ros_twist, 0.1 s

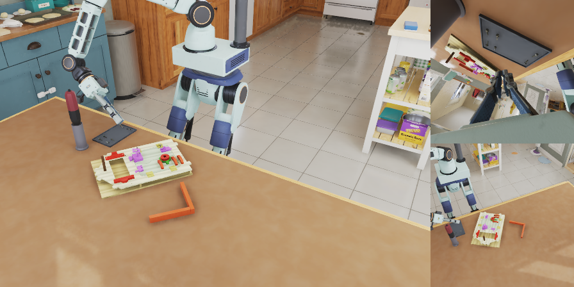R 484 -74 75, 6 79 -60, -76 -35 -54, 6. Base. Camera 1338 923 773, -71 -46 -54, -54 84 0

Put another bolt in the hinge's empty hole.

twist: {linear: {x: 0.002, y: 0.051, z: 0.021}, angular: {x: -0.20, y: -0.56, z: 0.46}}
gripper: {position: 0.004}
cmd_vel: {linear: {x: 0.000, y: 0.000}, angular: {z: 0.00}}
